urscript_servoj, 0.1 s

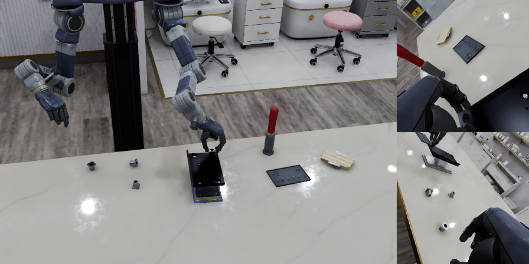R joints 63 17 -32 111 53 -98 -49, 423 -270 163, 14 11 -98, 75 63 18, 18, tips 15 24 125, 15 70 125, 6 44 74, -10 40 66, -21 39 59. L joints 11 58 -40 45 -2 -101 96, 628 285 112, -1 -3 -100, -7 -100 3, 22, tips 15 -29 124, 24 -66 125, 7 -66 125, -10 -43 56, -22 -42 51. Torso joints 590. Base. Camera 1972 -73 1149, -80 18 -57, 21 98 2
servoj([1.0939, 0.2962, -0.5572, 1.9384, 0.9280, -1.7135, -0.8580]) # right
rq_move(208) # right
set_thumb([0.015, 0.024, 0.125]) # right
set_index([0.015, 0.070, 0.125]) # right
set_middle([0.006, 0.044, 0.074]) # right
set_ring([-0.010, 0.040, 0.066]) # right
set_little([-0.021, 0.039, 0.059]) # right
servoj([0.1964, 1.0147, -0.6936, 0.7895, -0.0429, -1.7616, 1.6816]) # left
rq_move(198) # left
set_thumb([0.015, -0.029, 0.124]) # left
set_index([0.024, -0.066, 0.125]) # left
set_middle([0.007, -0.066, 0.125]) # left
set_ring([-0.010, -0.043, 0.056]) # left
set_little([-0.022, -0.042, 0.051]) # left
set_torso([0.590])
set_base([0.000, 0.000, 0.0000])

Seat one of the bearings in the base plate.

set_index([0.016, 0.070, 0.125]) # right
set_middle([0.006, 0.044, 0.075]) # right
servoj([0.1963, 1.0148, -0.6932, 0.7905, -0.0422, -1.7625, 1.6814]) # left
rq_move(236) # left
set_thumb([0.017, -0.044, 0.120]) # left
set_index([0.023, -0.057, 0.122]) # left
set_middle([0.006, -0.059, 0.122]) # left
set_ring([-0.011, -0.042, 0.056]) # left
set_little([-0.021, -0.041, 0.052]) # left
set_base([0.000, 0.000, 0.0001])
